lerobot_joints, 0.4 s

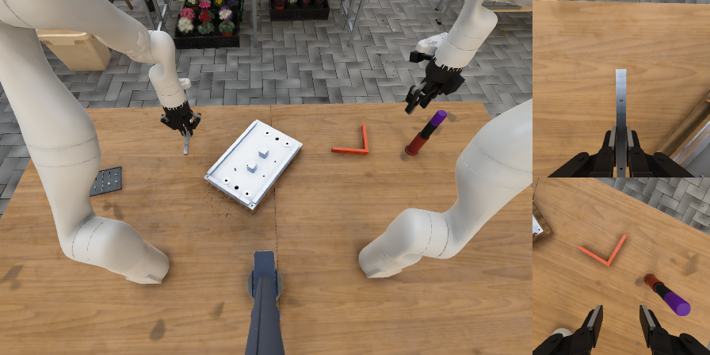R joints -13 14 6 98 -2 68 44, 438 -448 266, 0 0 -100, 41 -91 -1, 49. L joints 13 30 5 106 -4 43 -8, 484 256 112, 0 0 -100, 2 -100 0, 10. Camera -94 -2 808, 49 -1 -87, -2 -100 0
{"right_j1.pos": -13.4, "right_j2.pos": 14.5, "right_j3.pos": 5.6, "right_j4.pos": 97.7, "right_j5.pos": -1.8, "right_j6.pos": 68.1, "right_j7.pos": 43.8, "right_grip.pos": 57, "left_j1.pos": 13.3, "left_j2.pos": 30.4, "left_j3.pos": 5.1, "left_j4.pos": 106.2, "left_j5.pos": -3.8, "left_j6.pos": 43.4, "left_j7.pos": -7.5, "left_grip.pos": 12}

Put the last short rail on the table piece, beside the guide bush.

{"right_j1.pos": -20.0, "right_j2.pos": 21.2, "right_j3.pos": 11.5, "right_j4.pos": 88.8, "right_j5.pos": -4.5, "right_j6.pos": 70.7, "right_j7.pos": 37.8, "right_grip.pos": 57, "left_j1.pos": 26.6, "left_j2.pos": 30.2, "left_j3.pos": 9.2, "left_j4.pos": 96.4, "left_j5.pos": -5.9, "left_j6.pos": 53.9, "left_j7.pos": -31.5, "left_grip.pos": 0}
